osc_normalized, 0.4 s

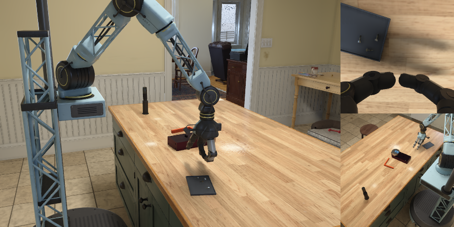R 541 -408 823, 1 0 -100, 2 100 0, 4, tips 0 -15 158, 30 123 158, 0 12 160, -30 123 159. Camera -14 -1526 1362, 32 91 -26, 94 -33 0

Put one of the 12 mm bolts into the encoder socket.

[-0.180, -0.474, -0.101, 0.000, 0.008, -0.055, 0.93, 0.000, 0.000, 0.000, 0.000, 0.000, 0.000, 0.000, 0.000, 0.000, 0.000, 0.000, 0.000]
